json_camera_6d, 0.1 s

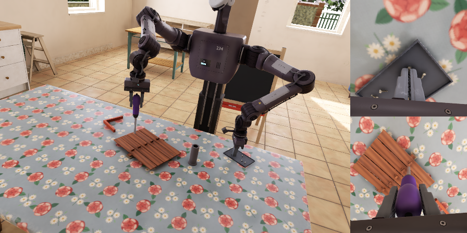R -180 -56 1119, -12 88 46, -99 -6 -15, 35. L 329 208 1343, -11 88 46, 9 -46 89, 2. Base. Camera 781, 12 -88 -46
{"right": {"position": [-0.180, -0.056, 1.119], "rotation": [0.106, 0.474, -0.874, -0.987, -0.057, -0.151], "gripper": 0.035}, "left": {"position": [0.329, 0.208, 1.343], "rotation": [-0.990, -0.138, 0.027, 0.088, -0.455, 0.886], "gripper": 0.002}, "base": [0.000, 0.000, 0.000]}

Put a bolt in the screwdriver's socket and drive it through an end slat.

{"right": {"position": [-0.180, -0.057, 1.118], "rotation": [0.106, 0.474, -0.874, -0.987, -0.058, -0.151], "gripper": 0.000}, "left": {"position": [0.329, 0.209, 1.344], "rotation": [-0.990, -0.140, 0.025, 0.087, -0.458, 0.885], "gripper": 0.000}, "base": [0.000, 0.000, 0.001]}
